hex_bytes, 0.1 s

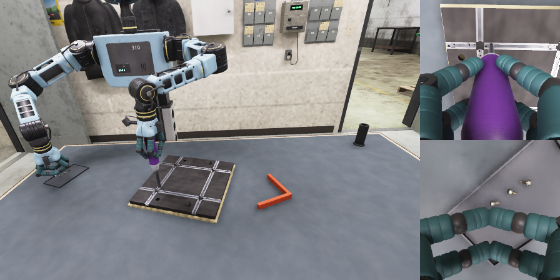R -669 518 757, -10 98 17, 87 0 50, 0, tips 19 -6 108, 19 5 107, -19 5 108, -19 -5 107. L -216 382 652, -4 100 1, 27 0 96, 11, tips 21 13 130, 19 -14 130, -19 -8 128, -19 8 128. Base. Camera 548, -2 46 89, 100 5 0

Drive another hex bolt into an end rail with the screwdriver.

800800800800800800FF5800800800800800800800800800800800800800800800800800800FFF8007DA7EC80082E7DF8008337E08007D17E0800800800
